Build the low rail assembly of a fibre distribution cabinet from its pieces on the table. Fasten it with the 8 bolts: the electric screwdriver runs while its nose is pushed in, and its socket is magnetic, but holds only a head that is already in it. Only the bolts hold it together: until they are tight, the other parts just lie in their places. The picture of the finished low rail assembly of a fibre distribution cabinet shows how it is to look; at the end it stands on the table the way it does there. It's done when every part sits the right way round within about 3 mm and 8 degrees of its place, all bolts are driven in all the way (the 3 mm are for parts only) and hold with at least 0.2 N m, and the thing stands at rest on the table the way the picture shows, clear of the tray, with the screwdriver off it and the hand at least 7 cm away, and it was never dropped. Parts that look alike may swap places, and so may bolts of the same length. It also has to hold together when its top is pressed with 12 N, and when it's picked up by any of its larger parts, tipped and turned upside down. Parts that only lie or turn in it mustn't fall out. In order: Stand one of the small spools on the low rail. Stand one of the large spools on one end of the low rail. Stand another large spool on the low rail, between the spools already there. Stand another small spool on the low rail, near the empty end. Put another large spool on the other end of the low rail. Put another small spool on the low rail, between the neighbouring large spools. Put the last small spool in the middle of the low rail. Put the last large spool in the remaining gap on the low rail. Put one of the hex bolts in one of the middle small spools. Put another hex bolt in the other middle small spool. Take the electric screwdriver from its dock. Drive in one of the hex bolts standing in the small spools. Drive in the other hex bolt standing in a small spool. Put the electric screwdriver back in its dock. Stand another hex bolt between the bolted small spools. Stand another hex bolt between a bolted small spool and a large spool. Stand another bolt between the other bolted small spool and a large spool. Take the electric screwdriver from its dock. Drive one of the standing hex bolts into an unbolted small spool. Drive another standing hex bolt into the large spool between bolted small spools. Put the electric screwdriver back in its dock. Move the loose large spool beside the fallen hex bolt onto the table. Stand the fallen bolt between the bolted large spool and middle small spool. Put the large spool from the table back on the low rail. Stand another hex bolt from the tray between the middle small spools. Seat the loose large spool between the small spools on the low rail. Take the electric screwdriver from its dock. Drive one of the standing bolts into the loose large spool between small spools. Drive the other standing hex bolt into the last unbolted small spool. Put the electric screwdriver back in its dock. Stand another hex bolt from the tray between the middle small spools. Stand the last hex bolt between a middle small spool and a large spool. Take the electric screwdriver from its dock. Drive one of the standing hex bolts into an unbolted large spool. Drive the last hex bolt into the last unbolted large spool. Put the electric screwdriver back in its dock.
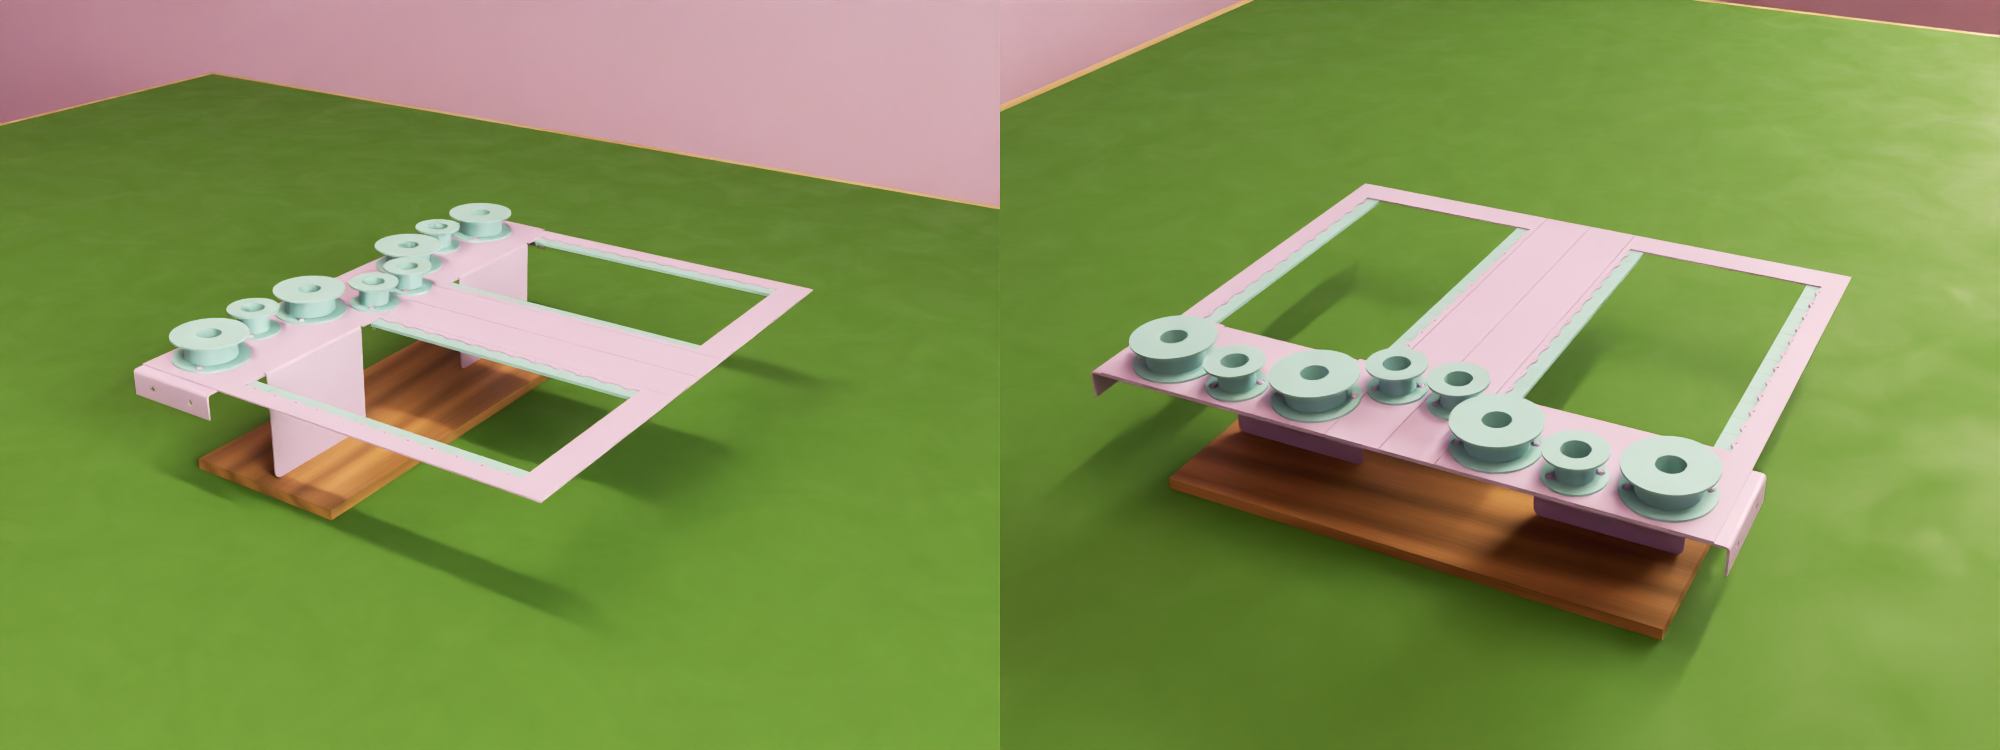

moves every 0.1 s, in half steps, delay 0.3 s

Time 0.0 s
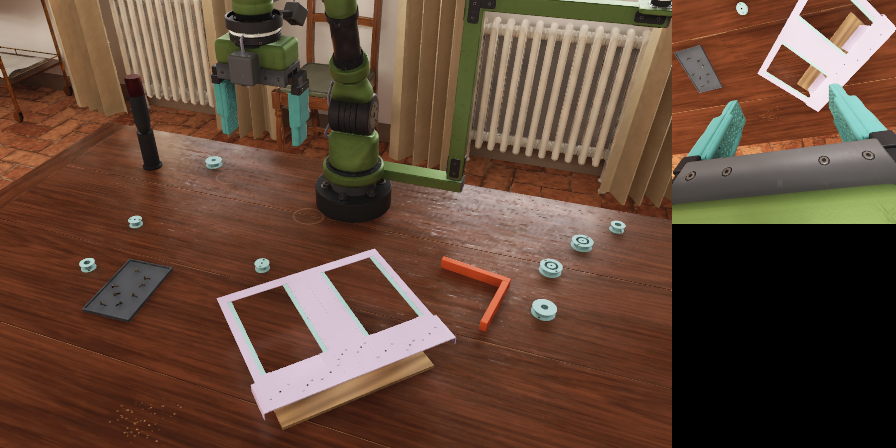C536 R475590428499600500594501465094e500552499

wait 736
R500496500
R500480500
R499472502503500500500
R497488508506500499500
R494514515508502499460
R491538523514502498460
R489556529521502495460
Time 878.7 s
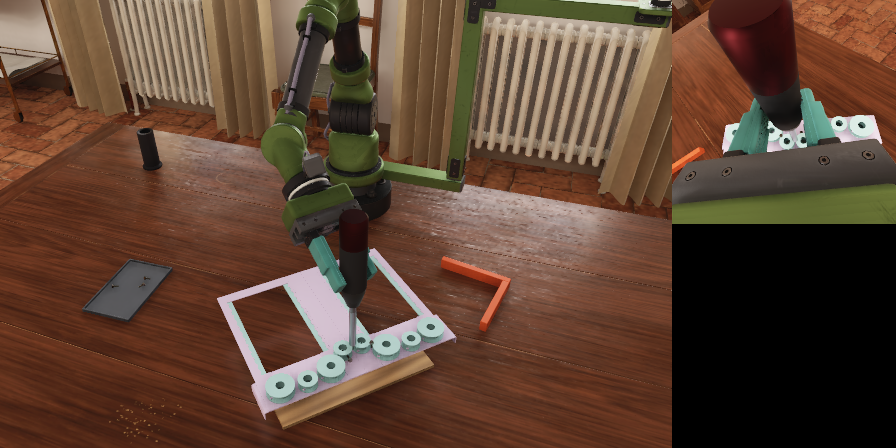C536 R506627393544552426414500449038e501553496

hold
hold
hold
hold
hold
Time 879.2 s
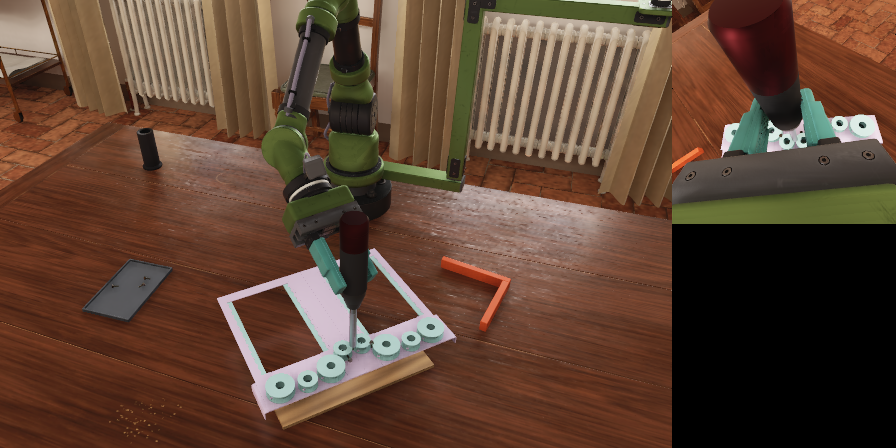C536 R506628393544551426414499449038e501553496

R500502503
R500500503
hold
R500502500
hold
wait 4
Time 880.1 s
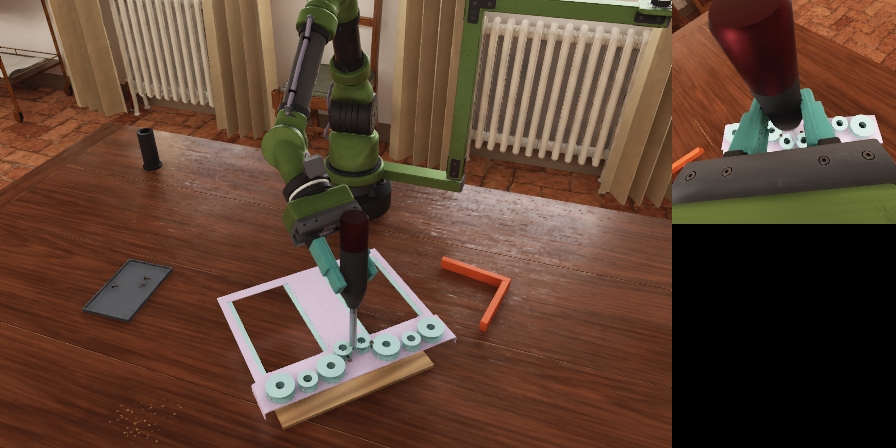C536 R506628394544551426414499449038e501553496

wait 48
R501496498
R501492498
R501492496
R501490496
R501492496
R502490494
R503490495
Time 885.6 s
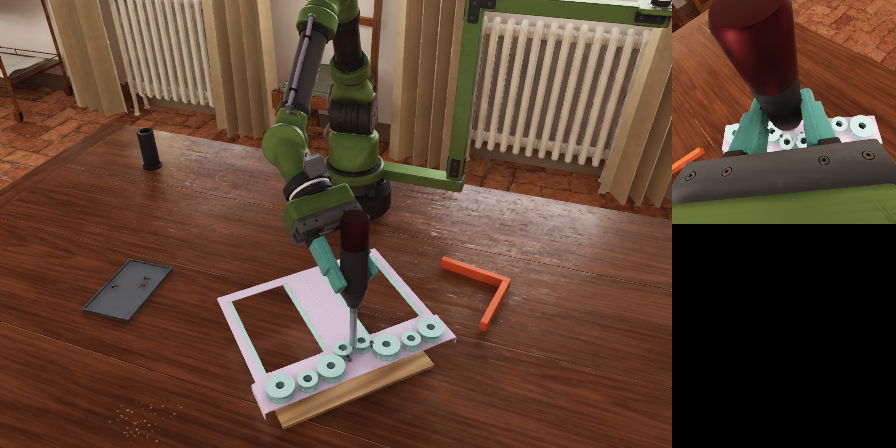C536 R507627393544552427414500449038e501553496

R502490497
R506488499
R512486504
R524488507
R536490508
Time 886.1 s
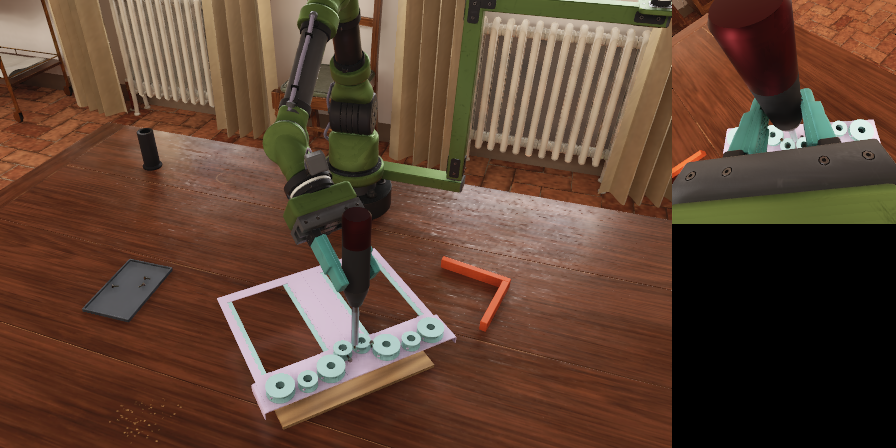C536 R507626392544552427414500449038e501553496

R546494510
R552498512
R555500512
R551502511
R540504509
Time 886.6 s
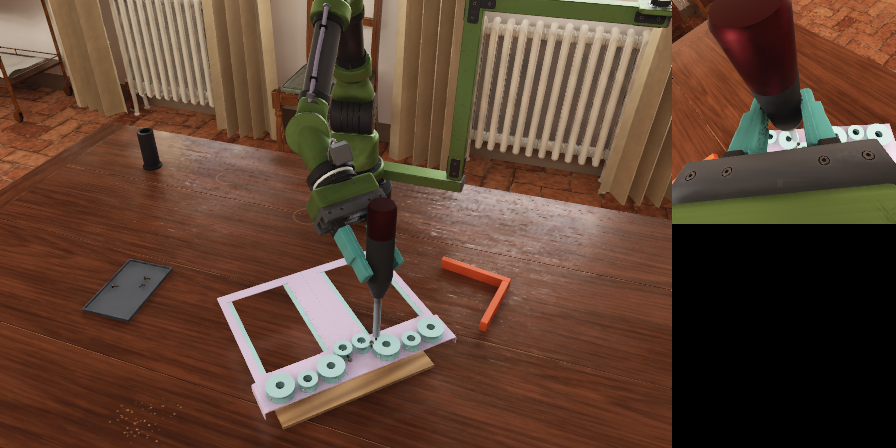C536 R517624394544552426414499449038e504551500

R528508505
R515508503
R508510503
R502508501
R499504502
